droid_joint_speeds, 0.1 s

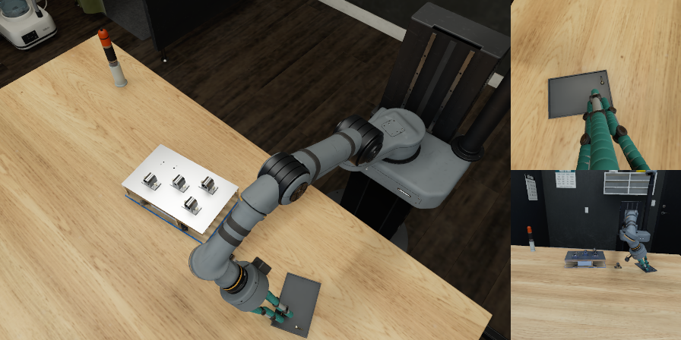R joints 19 -13 63 61 -121 -95 44, 610 53 26, -27 52 -81, 59 76 29, 17. Torso joints 647. Base. Camera 865 187 1080, -42 -38 -83, -67 74 0

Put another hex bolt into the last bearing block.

[-0.01, 0.02, 0.05, -0.05, 0.00, -0.01, -0.01, 0.89, 0.000, 0.000, 0.000, 0.00]
